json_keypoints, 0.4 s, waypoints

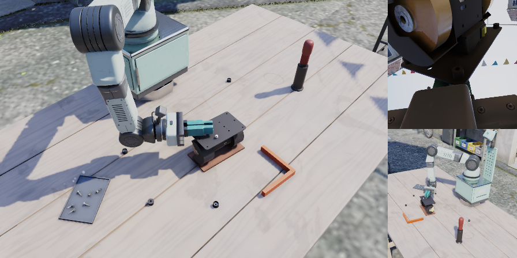R 414 -101 127, 67 74 2, -74 67 0, 8. Camera 879 -612 814, -51 49 -71, 70 71 -1
{"arm": {"points": [333.7, -190.6, 125.0, 424.4, -110.8, 127.5, 403.3, -91.9, 127.4]}}

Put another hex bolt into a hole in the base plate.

{"arm": {"points": [333.8, -190.7, 118.5, 421.5, -108.2, 120.9, 406.4, -94.6, 120.8]}}
